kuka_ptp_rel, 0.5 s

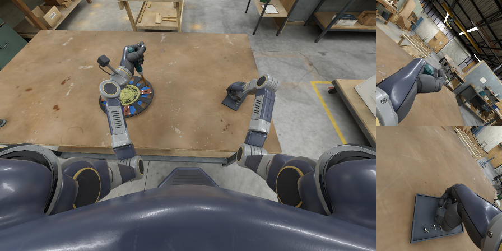R joints 16 28 -1 80 26 -81 -43, 563 -252 760, 0 0 -100, 88 48 0, 0, tips 18 37 106, 19 58 108, 6 43 74, -10 40 65, -21 39 60. L joints 12 19 1 98 63 -41 29, 611 165 1020, 51 -86 -1, -85 -51 -15, 0, tips 34 -65 102, 20 -41 66, 6 -39 66, -9 -34 62, -22 -32 59. Torso joints 510. Base. Head 0 64. Camera 96 0 1350, 44 0 -90, 0 -100 0

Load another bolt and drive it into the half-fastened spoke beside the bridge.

R: PTP_REL {A1 0.54, A2 0.81, A3 0.24, A4 -1.44, A5 0.29, A6 0.25, A7 -0.97}
R: SET_thumb({thumb_x 1.1, thumb_y 4.9, thumb_z -2.2})
R: SET_index({index_x 1.1, index_y -3.7, index_z -2.1})
R: SET_middle({middle_x 0.1, middle_y -0.1, middle_z -6.0})
R: SET_ring({ring_x 0.1, ring_y 0.2, ring_z -5.8})
R: SET_little({little_x 1.1, little_y 1.0, little_z -4.0})
L: PTP_REL {A1 0.01, A2 -0.03, A3 0.01, A4 0.05, A5 0.01, A6 -0.02, A7 0.01}
L: SET_thumb({thumb_x 0.5, thumb_y -0.8, thumb_z 1.4})
L: SET_middle({middle_x -0.9, middle_y -0.1, middle_z -0.9})
